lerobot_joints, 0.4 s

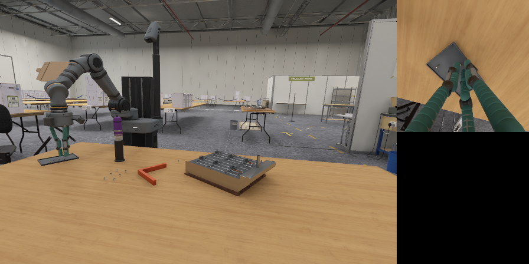R joints -13 25 30 107 -13 50 -1, 564 -43 797, 0 0 -100, 42 91 0, 14. Torso joints 631. Base. Camera 1300 749 1086, -96 -18 -19, -19 98 2
{"j1.pos": -12.6, "j2.pos": 25.1, "j3.pos": 30.4, "j4.pos": 106.6, "j5.pos": -13.1, "j6.pos": 50.1, "j7.pos": -1.0, "grip.pos": 11, "t1.pos": 631.5, "forward.pos": 0.0, "left.pos": 0.0, "turn_left.pos": 0.0}

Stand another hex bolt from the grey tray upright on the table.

{"j1.pos": -12.0, "j2.pos": 25.5, "j3.pos": 30.2, "j4.pos": 108.4, "j5.pos": -10.3, "j6.pos": 47.4, "j7.pos": -3.7, "grip.pos": 11, "t1.pos": 631.4, "forward.pos": 0.0, "left.pos": 0.0, "turn_left.pos": 0.0}
